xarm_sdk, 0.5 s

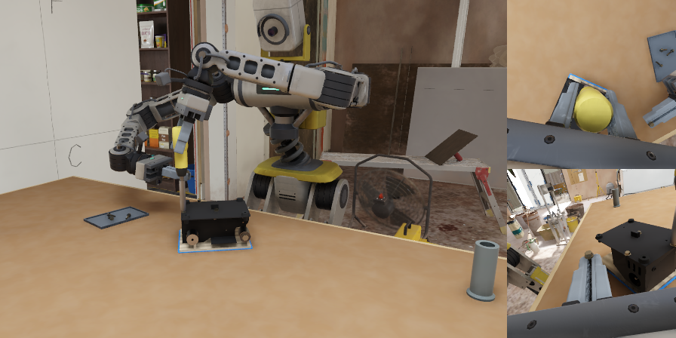R 381 -128 126, -16 97 -16, 99 17 0, 4. L 516 -36 238, 26 -23 -94, -65 -76 0, 34. Base. Camera 1280 602 418, -84 -48 -23, -50 87 0
right.set_servo_cartesian([381.0, -127.7, 126.2, 178.7, -81.0, 100.9])
right.set_gripper_position(27)
left.set_servo_cartesian([516.0, -35.5, 237.6, 179.9, -20.3, -40.3])
left.set_gripper_position(265)
base.move(0.0, 0.0, 0.0)

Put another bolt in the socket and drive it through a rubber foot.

right.set_servo_cartesian([381.3, -127.7, 125.9, 178.9, -81.1, 100.7])
right.set_gripper_position(3)
left.set_servo_cartesian([515.8, -35.3, 228.0, 179.7, -20.4, -40.3])
left.set_gripper_position(187)
base.move(-0.1, 0.0, 0.0)
